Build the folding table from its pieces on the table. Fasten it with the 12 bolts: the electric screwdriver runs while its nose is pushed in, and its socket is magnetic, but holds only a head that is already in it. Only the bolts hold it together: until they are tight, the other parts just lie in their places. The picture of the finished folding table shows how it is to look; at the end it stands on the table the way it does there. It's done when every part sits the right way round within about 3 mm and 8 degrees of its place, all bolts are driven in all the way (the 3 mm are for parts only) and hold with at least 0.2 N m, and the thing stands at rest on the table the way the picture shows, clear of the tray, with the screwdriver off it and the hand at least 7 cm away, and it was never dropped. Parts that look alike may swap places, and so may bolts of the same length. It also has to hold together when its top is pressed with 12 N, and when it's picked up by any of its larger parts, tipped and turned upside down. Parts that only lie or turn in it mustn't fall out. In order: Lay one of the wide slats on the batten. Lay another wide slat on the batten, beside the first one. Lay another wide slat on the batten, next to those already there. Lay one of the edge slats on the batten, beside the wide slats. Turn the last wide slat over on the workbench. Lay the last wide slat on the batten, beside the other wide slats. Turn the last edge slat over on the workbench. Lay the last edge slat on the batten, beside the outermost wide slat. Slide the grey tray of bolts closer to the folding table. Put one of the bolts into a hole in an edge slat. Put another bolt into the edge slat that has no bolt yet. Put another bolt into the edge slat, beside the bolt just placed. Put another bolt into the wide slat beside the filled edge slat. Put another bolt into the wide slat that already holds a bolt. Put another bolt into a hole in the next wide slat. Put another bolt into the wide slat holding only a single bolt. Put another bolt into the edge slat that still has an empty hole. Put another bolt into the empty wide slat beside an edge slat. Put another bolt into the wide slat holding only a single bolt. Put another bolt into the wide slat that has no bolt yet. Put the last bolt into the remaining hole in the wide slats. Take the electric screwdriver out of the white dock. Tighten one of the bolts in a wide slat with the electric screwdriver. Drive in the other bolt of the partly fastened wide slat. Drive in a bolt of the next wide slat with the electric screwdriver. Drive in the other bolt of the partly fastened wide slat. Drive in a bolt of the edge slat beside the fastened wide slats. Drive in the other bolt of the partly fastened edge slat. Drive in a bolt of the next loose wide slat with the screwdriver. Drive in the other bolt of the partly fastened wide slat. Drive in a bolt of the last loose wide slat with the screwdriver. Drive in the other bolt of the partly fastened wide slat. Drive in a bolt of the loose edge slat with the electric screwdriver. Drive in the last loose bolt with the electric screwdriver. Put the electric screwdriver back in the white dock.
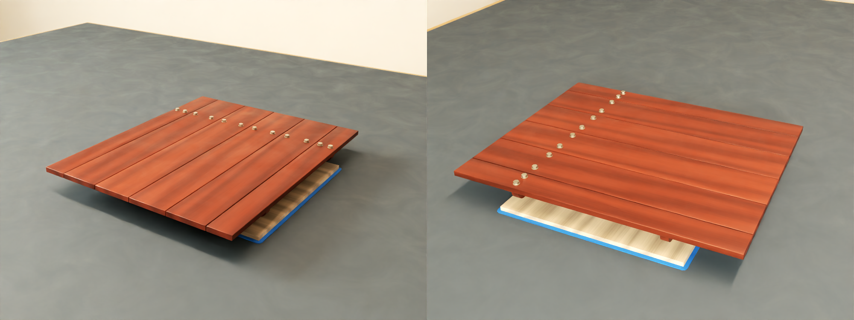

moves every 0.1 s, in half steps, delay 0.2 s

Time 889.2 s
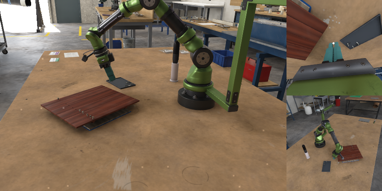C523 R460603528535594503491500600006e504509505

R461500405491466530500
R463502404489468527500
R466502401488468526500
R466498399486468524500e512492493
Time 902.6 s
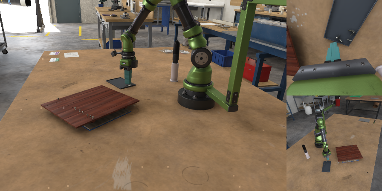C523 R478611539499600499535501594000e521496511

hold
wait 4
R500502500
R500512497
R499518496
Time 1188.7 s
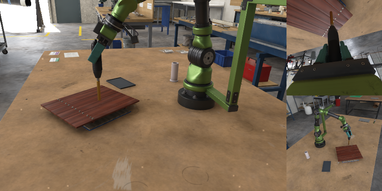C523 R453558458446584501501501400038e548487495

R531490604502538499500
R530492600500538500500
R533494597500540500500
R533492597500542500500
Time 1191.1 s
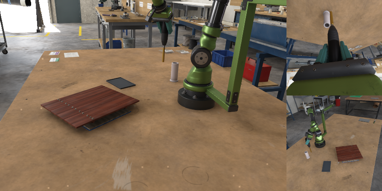C523 R526550566531584544417502555038e573487499

R548526518502530499500
R522534505502516499500
R506538501500504500500
R500546500
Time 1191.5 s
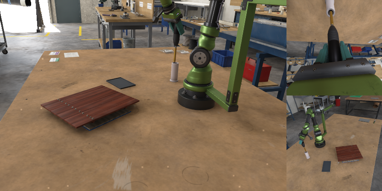C523 R545553573546584529444502583038e569487500

R497556500
R498564501
R498564501
R499550498
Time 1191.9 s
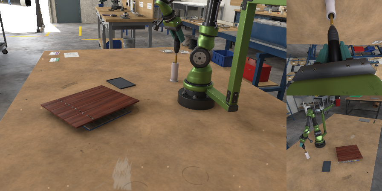C523 R546563574547584528446502584038e565486502

R497534497
R497526497
R499522498
R500514500
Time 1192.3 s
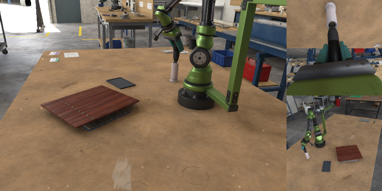C523 R545575574546584528446502584038e559486504

hold
hold
hold
hold
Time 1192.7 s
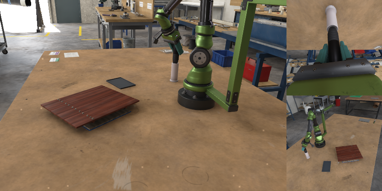C523 R545578573546584528446502584038e557486505

R503500500502500499514
R503500500502500499512
hold
hold
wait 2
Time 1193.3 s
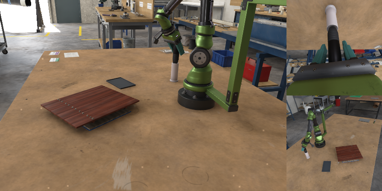C523 R546578573546584528446501584050e557486505

R497490500
R497472500
R497450500500500500503
R498432501
R498424501500500500505
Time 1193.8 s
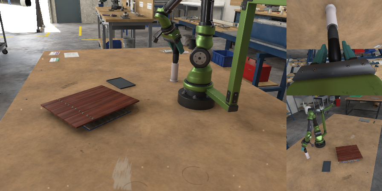C523 R545576573546584528446502584050e559486504

R498426501
R500438500
R500454500
R500472500
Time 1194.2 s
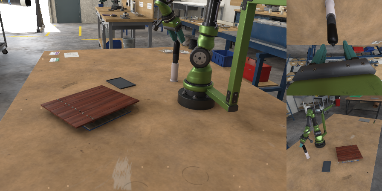C523 R545560574546584529446501584055e567486501

R500488500
R502498499499500498504
R500500500
hold
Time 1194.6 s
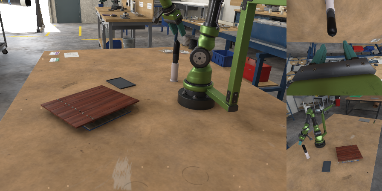C523 R545553573546584528446501584055e569487500

hold
R500500500500500500497
hold
hold
R500500500500500500507
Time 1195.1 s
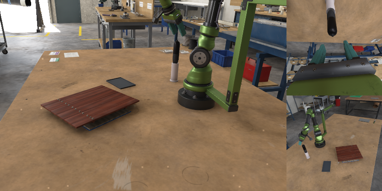C523 R545553573546584528446502584059e568487500

hold
hold
hold
hold
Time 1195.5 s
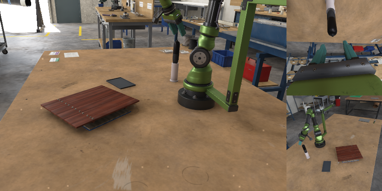C523 R545553573546584528446502584056e568487500

hold
hold
hold
hold
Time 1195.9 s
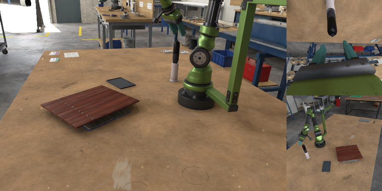C523 R545553573546584528446502584056e568487500

hold
hold
hold
hold
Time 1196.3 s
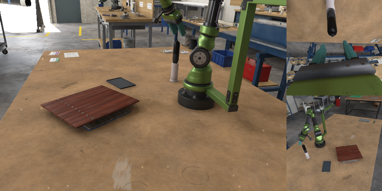C523 R545553573546584528446502584056e568487500

done
